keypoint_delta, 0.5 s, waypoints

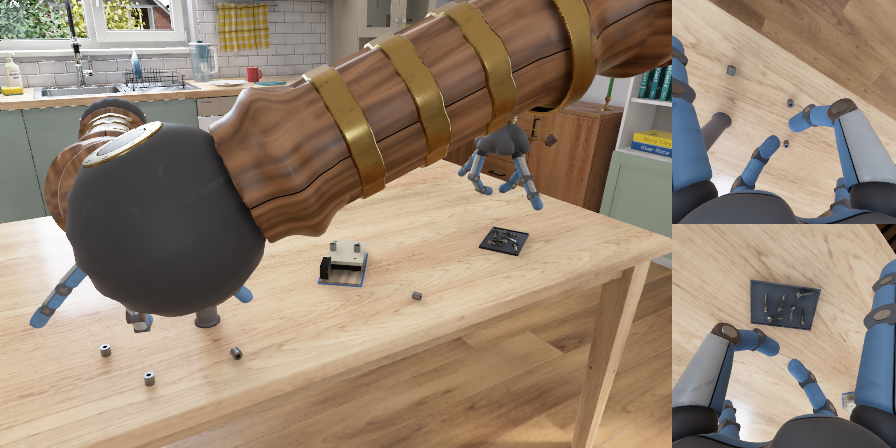R 404 395 1176, 0 100 0, -93 0 -38, 24, tips 0 -22 163, 144 0 159, 0 22 163, -144 0 160. L -281 410 629, 1 100 0, 23 0 -97, 25, tips 0 22 163, 146 0 158, 0 -22 163, -146 0 158. Base. Camera 524, 0 38 93, 100 0 0

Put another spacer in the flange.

R500500500496500499504500503t500501500i502500498m500500500r498500498 L488564481501501495496500504t500500500i500500501m500500500r499500500 B500500500
